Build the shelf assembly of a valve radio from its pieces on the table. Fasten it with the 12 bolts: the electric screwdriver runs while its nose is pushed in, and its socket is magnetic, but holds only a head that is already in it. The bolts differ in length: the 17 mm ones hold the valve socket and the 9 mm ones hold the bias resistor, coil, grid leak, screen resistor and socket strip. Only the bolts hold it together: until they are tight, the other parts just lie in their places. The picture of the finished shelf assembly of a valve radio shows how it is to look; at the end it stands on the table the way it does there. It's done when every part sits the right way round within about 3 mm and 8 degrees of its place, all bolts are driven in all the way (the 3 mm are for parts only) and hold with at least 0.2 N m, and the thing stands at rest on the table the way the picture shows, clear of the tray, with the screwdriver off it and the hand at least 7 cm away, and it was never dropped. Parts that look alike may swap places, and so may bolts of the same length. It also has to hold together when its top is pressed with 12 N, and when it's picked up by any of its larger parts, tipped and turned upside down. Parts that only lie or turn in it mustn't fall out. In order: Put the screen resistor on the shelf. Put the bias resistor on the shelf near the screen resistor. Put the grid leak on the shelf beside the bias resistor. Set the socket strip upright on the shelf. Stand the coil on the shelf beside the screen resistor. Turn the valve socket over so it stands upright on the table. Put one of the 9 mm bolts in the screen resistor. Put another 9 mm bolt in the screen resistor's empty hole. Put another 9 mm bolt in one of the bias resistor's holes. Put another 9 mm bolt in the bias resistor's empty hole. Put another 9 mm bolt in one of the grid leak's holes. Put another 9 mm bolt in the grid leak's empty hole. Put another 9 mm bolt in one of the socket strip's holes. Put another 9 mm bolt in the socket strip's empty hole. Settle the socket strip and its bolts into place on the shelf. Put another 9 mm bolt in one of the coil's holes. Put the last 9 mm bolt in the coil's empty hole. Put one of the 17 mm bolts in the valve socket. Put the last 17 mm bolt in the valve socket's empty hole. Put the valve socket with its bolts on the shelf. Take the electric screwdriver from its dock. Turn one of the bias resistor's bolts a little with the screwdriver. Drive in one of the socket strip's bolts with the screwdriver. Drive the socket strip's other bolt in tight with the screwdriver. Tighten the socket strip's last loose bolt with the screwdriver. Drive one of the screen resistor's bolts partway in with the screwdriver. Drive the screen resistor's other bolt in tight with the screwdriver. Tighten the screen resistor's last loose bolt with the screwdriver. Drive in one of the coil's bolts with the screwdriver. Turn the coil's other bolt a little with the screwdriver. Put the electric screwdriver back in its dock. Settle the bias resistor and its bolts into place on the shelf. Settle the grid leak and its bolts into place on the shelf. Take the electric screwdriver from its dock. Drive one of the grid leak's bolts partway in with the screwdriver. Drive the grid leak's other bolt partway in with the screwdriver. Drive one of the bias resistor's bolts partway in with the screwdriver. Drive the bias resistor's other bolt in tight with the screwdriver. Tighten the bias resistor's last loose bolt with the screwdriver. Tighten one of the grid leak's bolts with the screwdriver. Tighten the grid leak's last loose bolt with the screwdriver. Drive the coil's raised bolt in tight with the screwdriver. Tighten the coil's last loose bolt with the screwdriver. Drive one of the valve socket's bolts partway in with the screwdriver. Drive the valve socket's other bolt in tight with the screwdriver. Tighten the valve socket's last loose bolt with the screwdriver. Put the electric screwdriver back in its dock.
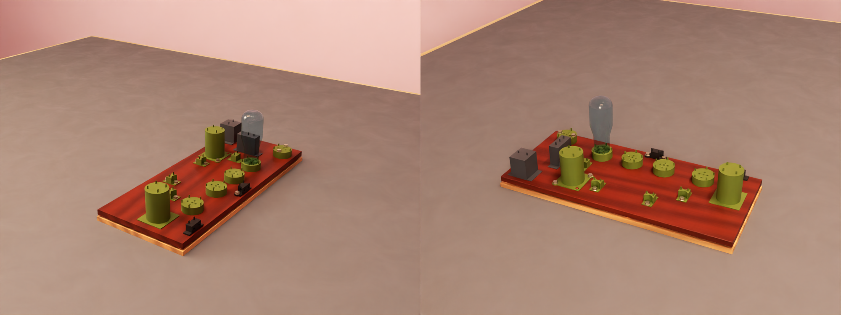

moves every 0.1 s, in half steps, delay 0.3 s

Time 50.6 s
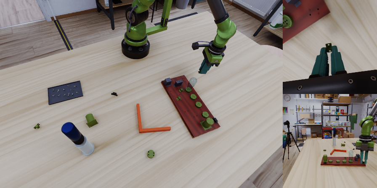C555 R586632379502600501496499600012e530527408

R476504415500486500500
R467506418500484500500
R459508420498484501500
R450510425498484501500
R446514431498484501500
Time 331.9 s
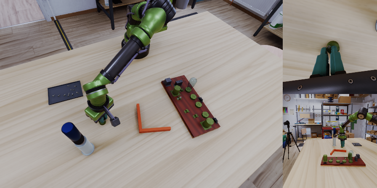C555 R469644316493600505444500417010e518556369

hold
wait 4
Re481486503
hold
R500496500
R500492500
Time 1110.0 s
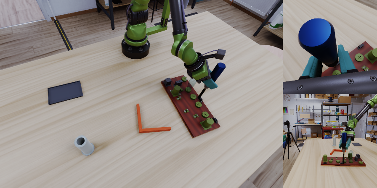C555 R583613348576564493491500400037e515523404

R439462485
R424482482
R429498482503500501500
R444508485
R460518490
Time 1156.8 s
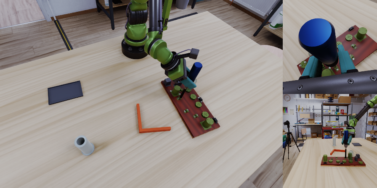C555 R560612346576564494490502400037e508522405

hold
hold
hold
hold
hold
hold
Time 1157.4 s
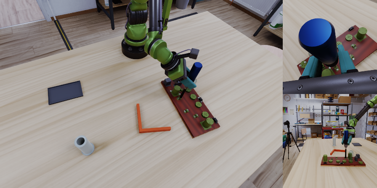C555 R560612346576564494490502400037e508522405

hold
hold
hold
hold
hold
hold
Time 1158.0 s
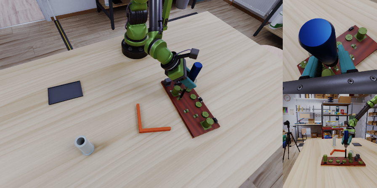C555 R560612346576564494490502400037e508522405

hold
hold
hold
hold
hold
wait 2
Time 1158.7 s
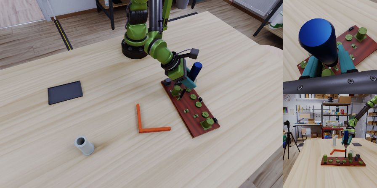C555 R560612346576564494490502400037e508522405

hold
hold
hold
hold
hold
hold
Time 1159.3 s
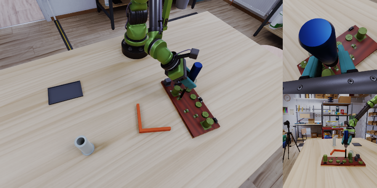C555 R560612346576564494490502400037e508522405

hold
hold
hold
hold
hold
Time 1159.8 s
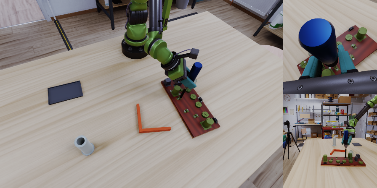C555 R560612346576564494490502400037e508522405

hold
hold
hold
hold
hold
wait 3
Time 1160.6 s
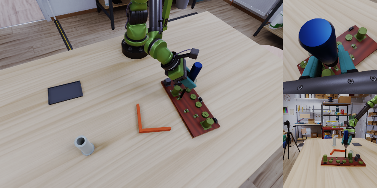C555 R560612346576564494490502400037e508522405

hold
hold
hold
hold
hold
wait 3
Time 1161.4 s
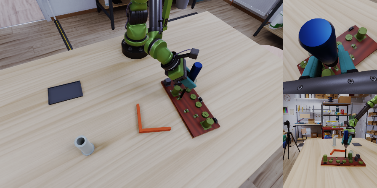C555 R560612346576564494490502400037e508522405

hold
hold
hold
hold
hold
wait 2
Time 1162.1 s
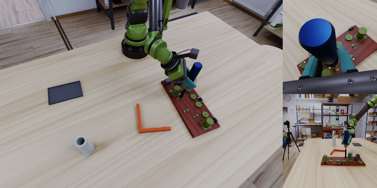C555 R560612346576564494490502400037e508522405

hold
hold
hold
hold
hold
hold
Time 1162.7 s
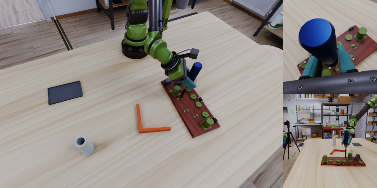C555 R560612346576565494490502400037e508522405

hold
hold
hold
hold
hold
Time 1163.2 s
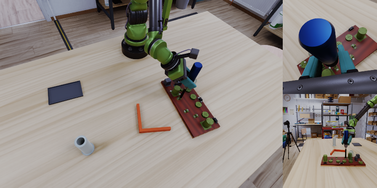C555 R560612346576565494490502400037e508522405

hold
hold
hold
hold
hold
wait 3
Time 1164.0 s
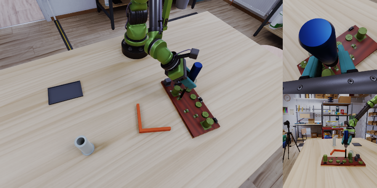C555 R560612346576565494490502400037e508522405

hold
hold
hold
hold
hold
hold
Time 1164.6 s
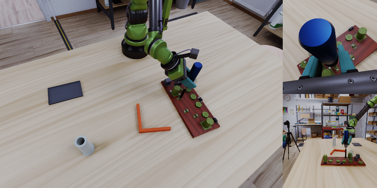C555 R560612346576565494490502400037e508522405

hold
hold
hold
hold
hold
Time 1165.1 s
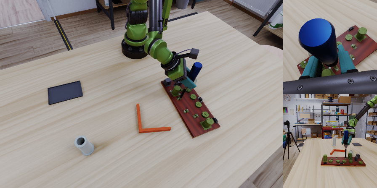C555 R560612346576565494490502400037e508522405

hold
hold
hold
hold
hold
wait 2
